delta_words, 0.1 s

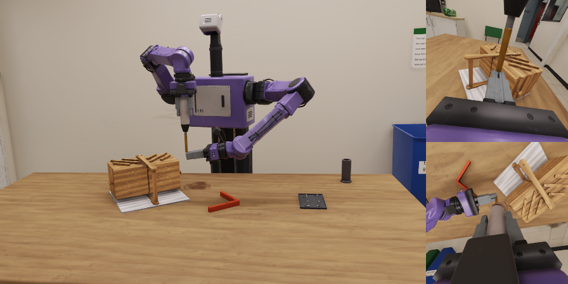R -120 214 1523, -1 100 -1, -99 0 15, 35. L -110 386 1522, -98 15 14, 14 0 99, 2. Base. Camera 1324, -1 21 98, 100 4 0

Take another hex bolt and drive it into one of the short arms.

R away 1 tipaway 0 close 34 L away 1 tipaway 0 open 11 B500500500
